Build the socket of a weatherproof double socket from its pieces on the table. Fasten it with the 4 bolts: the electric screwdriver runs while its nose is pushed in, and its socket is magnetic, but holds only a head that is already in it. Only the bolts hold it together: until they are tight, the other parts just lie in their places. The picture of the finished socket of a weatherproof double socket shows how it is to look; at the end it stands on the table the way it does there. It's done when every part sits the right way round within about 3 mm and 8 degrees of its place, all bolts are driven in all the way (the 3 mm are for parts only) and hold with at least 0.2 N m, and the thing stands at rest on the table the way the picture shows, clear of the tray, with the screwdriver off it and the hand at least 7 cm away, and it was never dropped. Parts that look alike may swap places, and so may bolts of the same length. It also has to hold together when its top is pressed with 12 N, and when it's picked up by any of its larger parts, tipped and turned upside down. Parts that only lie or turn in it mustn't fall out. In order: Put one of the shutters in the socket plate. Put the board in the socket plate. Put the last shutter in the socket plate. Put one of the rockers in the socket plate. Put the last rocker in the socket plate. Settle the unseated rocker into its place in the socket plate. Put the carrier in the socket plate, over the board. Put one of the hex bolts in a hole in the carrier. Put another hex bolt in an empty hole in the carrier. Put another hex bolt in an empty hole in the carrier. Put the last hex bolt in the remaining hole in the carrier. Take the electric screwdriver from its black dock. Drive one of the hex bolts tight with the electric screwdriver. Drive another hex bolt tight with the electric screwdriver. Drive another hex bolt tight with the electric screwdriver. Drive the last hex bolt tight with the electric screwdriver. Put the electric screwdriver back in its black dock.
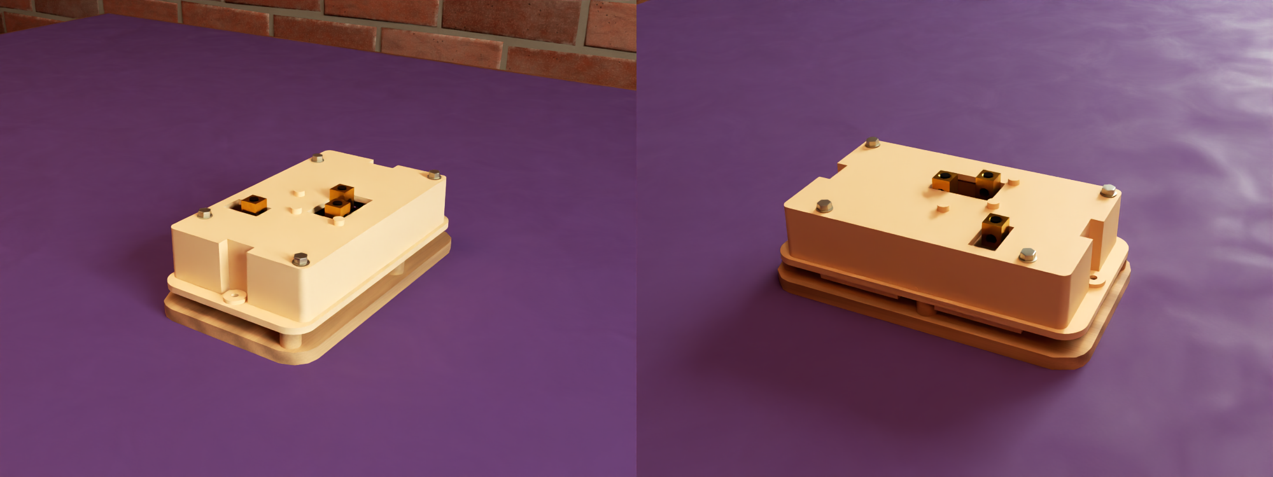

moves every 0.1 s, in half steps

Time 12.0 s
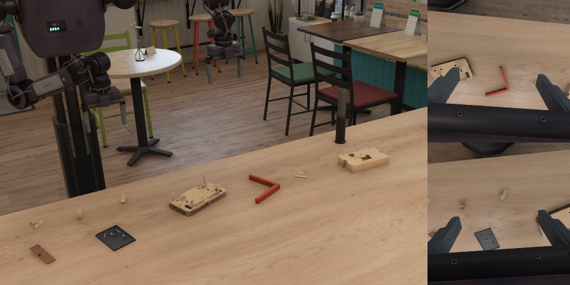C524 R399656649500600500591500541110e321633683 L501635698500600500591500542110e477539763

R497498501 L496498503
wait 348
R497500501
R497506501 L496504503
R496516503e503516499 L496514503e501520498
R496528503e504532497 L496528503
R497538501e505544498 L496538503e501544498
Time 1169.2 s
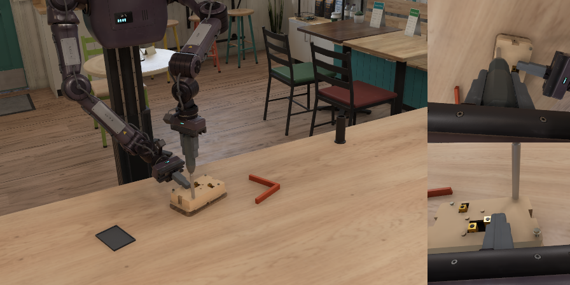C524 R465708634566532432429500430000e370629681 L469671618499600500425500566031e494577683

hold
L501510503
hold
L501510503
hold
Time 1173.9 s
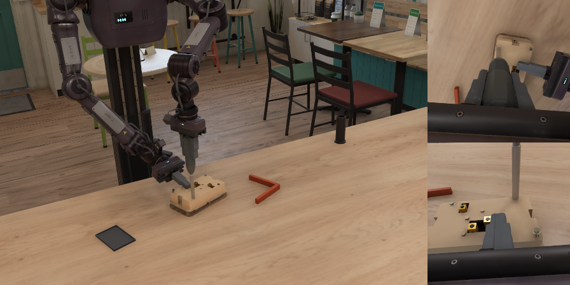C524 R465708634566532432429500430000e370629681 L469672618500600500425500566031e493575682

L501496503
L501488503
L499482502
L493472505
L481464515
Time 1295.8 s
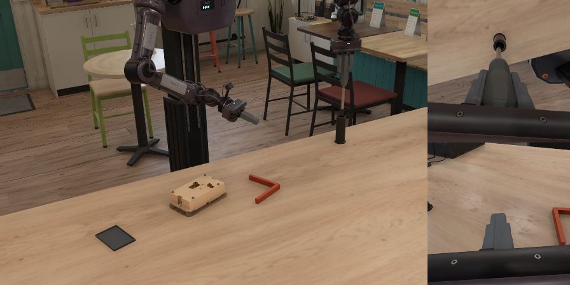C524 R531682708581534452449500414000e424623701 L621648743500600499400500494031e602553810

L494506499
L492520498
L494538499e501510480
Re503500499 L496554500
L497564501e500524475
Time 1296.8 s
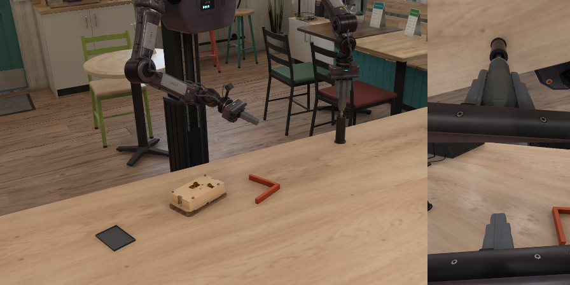C524 R531683708581534452449500414000e424622702 L620675743499600500400499494031e602564802

L498530499e498514478
L495524504
L498510499
L495512502
L497506501
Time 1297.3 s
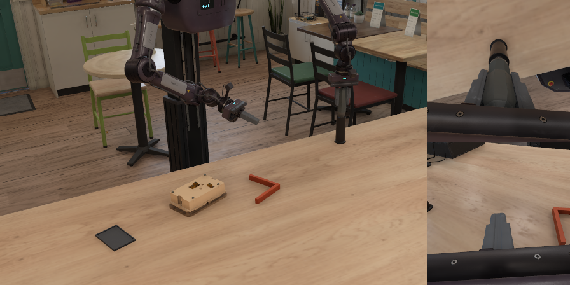C524 R531683708581534452449500414000e424622701 L620683743500600499400500494031e601567799

hold
hold
hold
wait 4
L497498501501500498517
hold
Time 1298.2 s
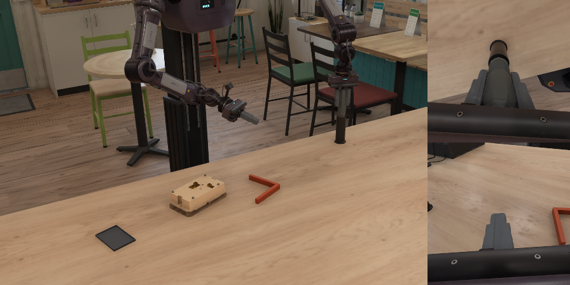C524 R531682708581534452449500414000e424622701 L620683743500600500400500494031e601567799

hold
L497498501500500500500
hold
hold
L496488500
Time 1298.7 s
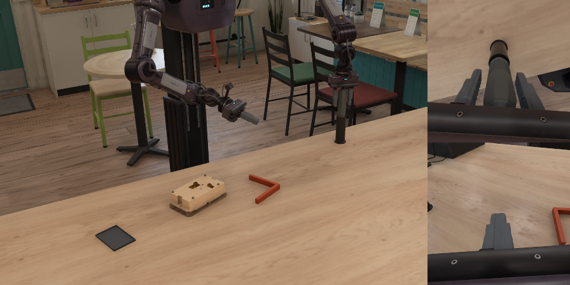C524 R531683708581534452449500414000e424622701 L620683743500600500400500494048e601567799

L496468500
L497446501
L496424503
L497416501
L497424501
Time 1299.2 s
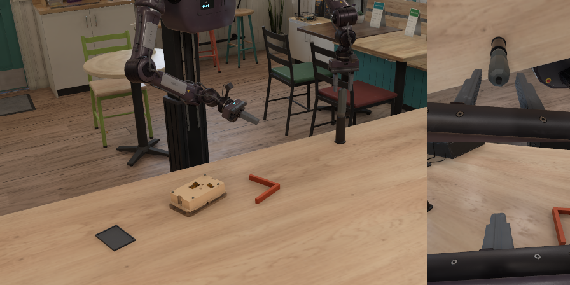C524 R531682708581534452449500414000e424622701 L620666743500600499400500494048e602560805

L497442501
L497460501
L497476501
hold
hold
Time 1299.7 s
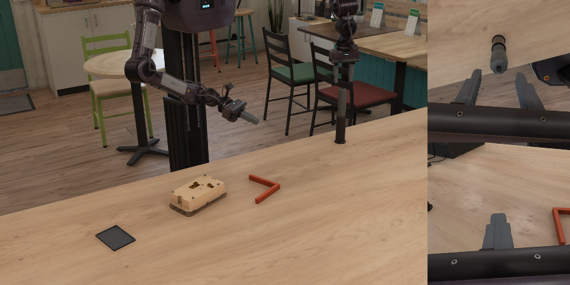C524 R531683708581534452449500414000e424622701 L620658743500600500400500494048e602556807

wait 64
R497498501500500500540
hold
hold
hold
hold
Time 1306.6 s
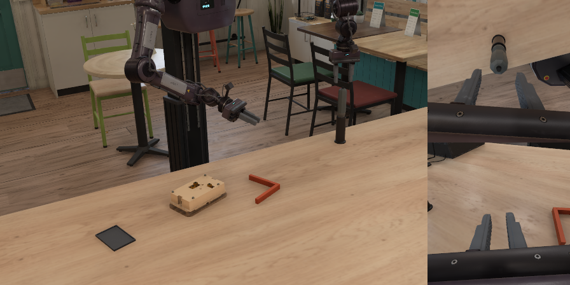C524 R531682708581534452449500414027e424622701 L620658743500600500400500494048e602556807

hold
hold
hold
hold
hold
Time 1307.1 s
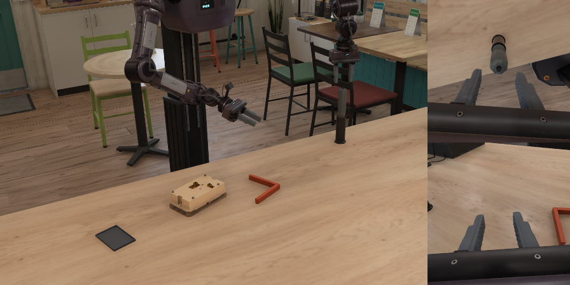C524 R531682708581534452449500414040e424622701 L620658743500600500400500494048e602556807

hold
hold
hold
hold
hold
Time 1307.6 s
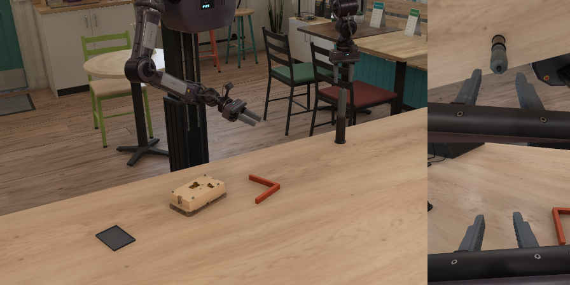C524 R531682708581534452449500414040e424622701 L620658743500600500400500494048e602556807

done
